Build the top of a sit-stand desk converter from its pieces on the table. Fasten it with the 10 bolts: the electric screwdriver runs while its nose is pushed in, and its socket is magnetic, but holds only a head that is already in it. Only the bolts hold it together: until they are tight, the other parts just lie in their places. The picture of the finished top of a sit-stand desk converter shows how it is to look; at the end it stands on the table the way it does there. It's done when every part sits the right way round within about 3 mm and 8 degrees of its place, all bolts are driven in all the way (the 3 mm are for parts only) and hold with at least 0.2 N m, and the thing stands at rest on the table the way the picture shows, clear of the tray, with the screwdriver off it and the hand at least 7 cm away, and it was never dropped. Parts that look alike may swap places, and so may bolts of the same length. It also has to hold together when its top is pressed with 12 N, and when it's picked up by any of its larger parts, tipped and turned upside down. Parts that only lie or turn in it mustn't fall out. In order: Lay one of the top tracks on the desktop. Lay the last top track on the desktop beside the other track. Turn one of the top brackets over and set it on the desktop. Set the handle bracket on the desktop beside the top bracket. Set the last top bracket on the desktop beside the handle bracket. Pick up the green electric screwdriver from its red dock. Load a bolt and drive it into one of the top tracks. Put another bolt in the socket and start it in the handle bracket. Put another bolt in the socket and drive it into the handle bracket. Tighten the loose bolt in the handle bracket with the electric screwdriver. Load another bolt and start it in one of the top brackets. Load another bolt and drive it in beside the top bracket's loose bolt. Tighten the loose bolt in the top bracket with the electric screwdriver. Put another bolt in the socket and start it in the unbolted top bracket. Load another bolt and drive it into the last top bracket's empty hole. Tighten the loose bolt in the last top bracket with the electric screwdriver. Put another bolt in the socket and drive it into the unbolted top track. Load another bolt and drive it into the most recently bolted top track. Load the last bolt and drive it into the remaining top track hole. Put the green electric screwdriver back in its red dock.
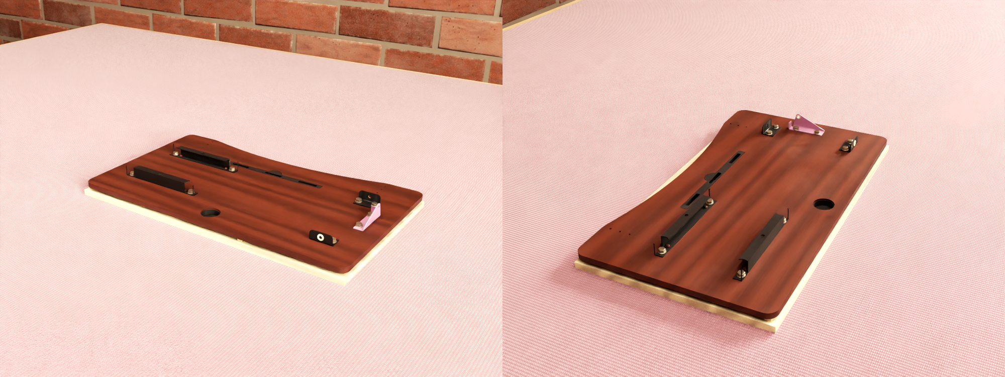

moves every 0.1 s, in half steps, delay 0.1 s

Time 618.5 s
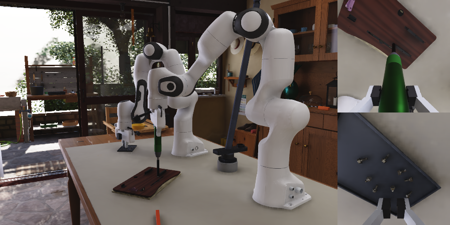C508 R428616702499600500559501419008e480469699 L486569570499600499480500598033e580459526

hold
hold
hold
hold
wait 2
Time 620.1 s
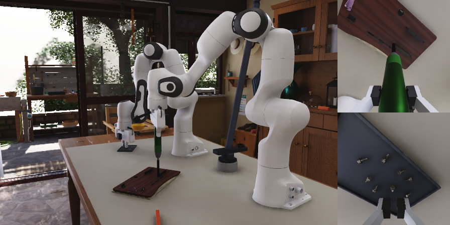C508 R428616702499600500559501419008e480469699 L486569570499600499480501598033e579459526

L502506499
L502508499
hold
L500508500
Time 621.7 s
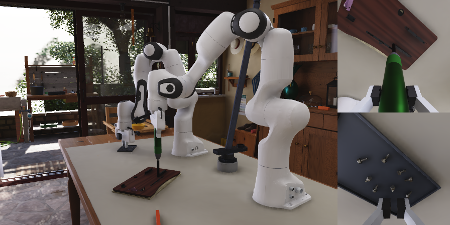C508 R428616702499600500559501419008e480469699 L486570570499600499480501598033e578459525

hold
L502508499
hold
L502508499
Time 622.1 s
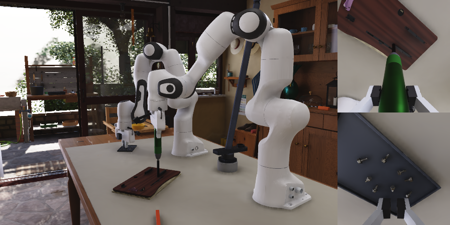C508 R428616702499600500559501419008e480469699 L486571570499600499480500598033e578459525

L502510499
hold
L502508499
hold
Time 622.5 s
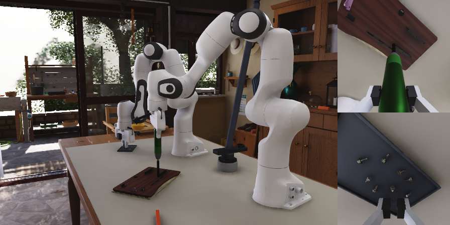C508 R428616702499600500559501419008e480469699 L486571570499600499480500598033e578459525

hold
hold
L502504499
L502498499
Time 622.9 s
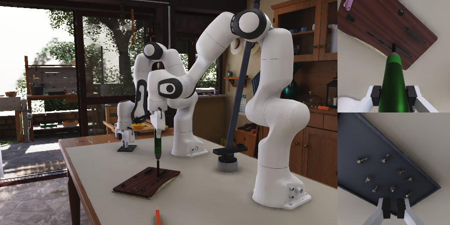C508 R428616702499600500559501419008e480469699 L486571570499600499480500598033e578459526

L502494499
L502496499
L500496500
hold
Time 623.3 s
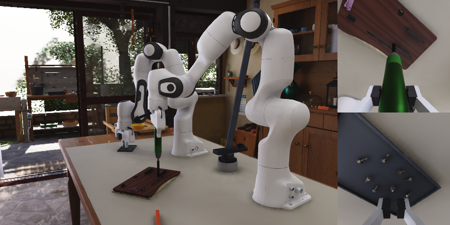C508 R428616702499600500559501419008e480469699 L486570569499600500480500598033e579459526

hold
hold
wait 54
R498504501
R498510501
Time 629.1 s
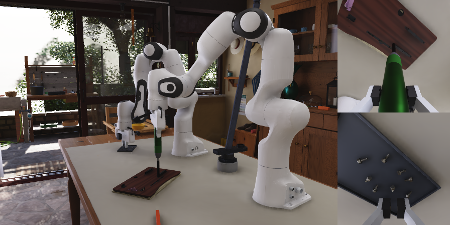C508 R428616702499600500559501419008e480469699 L486570570499600499480500598033e579459526

R498512501
R498510501
hold
R500504500
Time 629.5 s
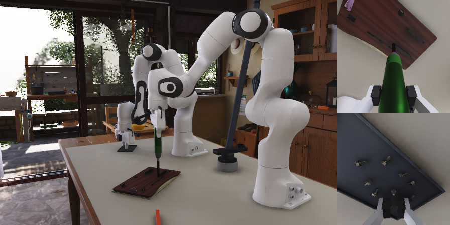C508 R428619702500600500559500419008e478470699 L486570570499600499480500598033e579459526

R500504500
R500506500
R500504500
R500504500
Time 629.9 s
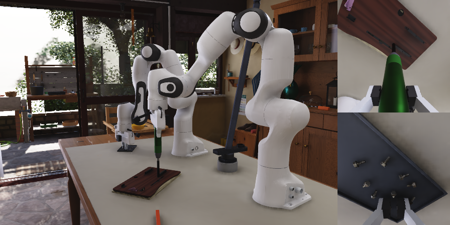C508 R428620702499600500559501419008e477471700 L486570570499600499480500598033e579459526

R500506500
R500506500
hold
R500502500
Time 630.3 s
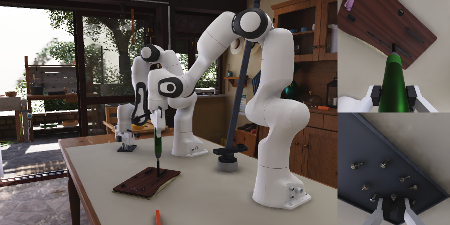C508 R428620702500600500559500419008e476472700 L486570570499600499480500598033e579459526

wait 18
R500500500
R500496500
hold
hold
hold
hold
hold
hold
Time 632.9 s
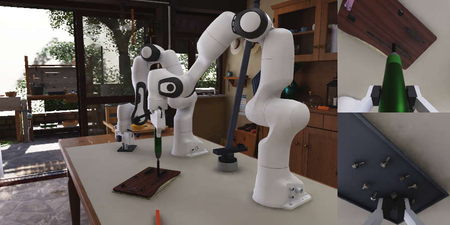C508 R428620702499600500559501419008e476471699 L486570570499600499480500598033e579459526

hold
hold
hold
hold
hold
hold
R500502500
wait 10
R500500500500500500492
hold
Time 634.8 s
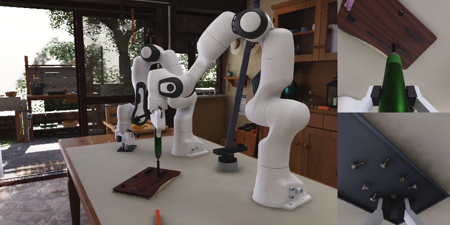C508 R428620702499600500559501419008e476471699 L486570570499600499480500598033e579459526

hold
hold
hold
hold
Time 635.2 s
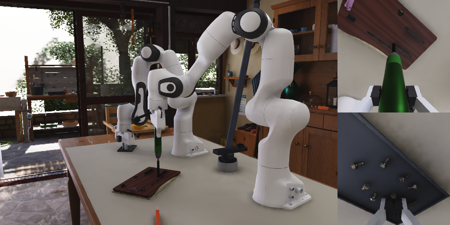C508 R428620702499600500559501419002e476471699 L486570570499600499480500598033e579459526

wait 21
R500498500
R500478500
R501454497
R503440472499504496500
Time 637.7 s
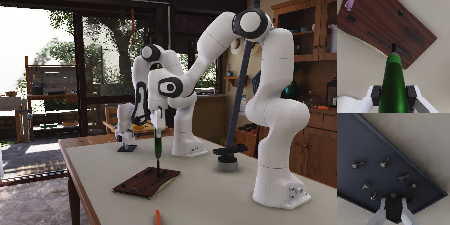C508 R428617702499600500559501419002e481468699 L486570570499600499480500598033e579459526

R513444439498512489500
R520454415496516486500
R524466405496518483500
R525474400495518482500
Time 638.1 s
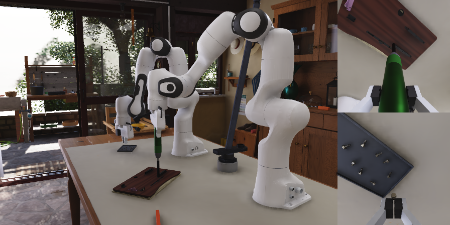C508 R431606689506600498551495414002e492461687 L486570570499600499480501598033e579459526

R525478397495518482500
R523482394495518482500
R522488392498518482500
R522494392498518482500
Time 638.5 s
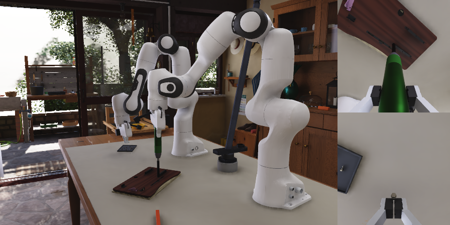C508 R436602667518598494537488408002e496459677 L486570570499600499480500598033e579459526

R522498392498518482500
R522500392497518481500
R524502391498518479500
R522500392500518481500e461514502
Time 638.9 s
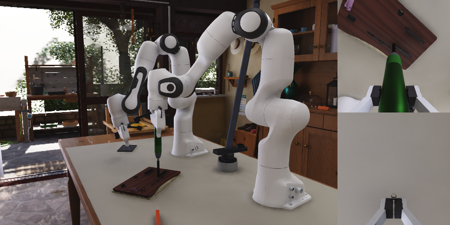C508 R441601645530595490521483404002e492461675 L486570570499600499480500598033e579459526

R522500392500518481500
R522500392500518481500
R522500392500518481500
R523500394500518481500
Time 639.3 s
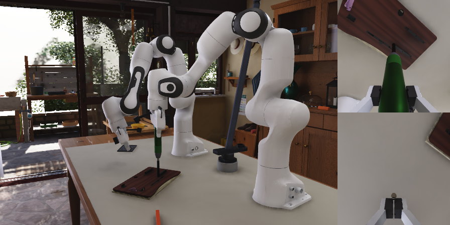C508 R446601625540591487507483402002e485464675 L486570570499600499480500598033e579459526

R525500393501518480500
R526500394501516480500
R524500395502516482500
R524502395504516481500e446542476
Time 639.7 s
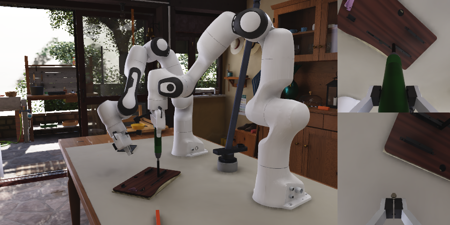C508 R452601599551584482491485402002e473471670 L486570570499600499480500598033e579459526

R523506394504516481500
R522510395503516479500
R522510392506516480500
R522514395506516480500
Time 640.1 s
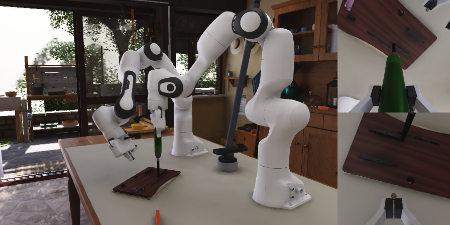C508 R456601580560577479479490403002e465479665 L486570570499600499480500598033e579459526

R525516400505514482500
R526530420505512485500
R530544440503508491500
R529550464
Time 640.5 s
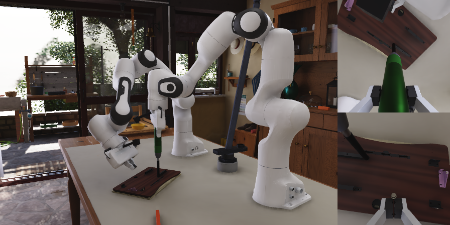C508 R462606558568569477468500405002e456493652 L486570570499600499480500598033e579459526

R525546479499502498500
R515532490
R506518498
R500508500
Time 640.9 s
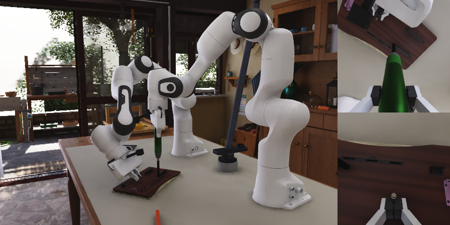C508 R467614554569568476467500406002e455498648 L486570570499600499480500598033e579459526

R500508500
R500506500
R498506501
L500490500
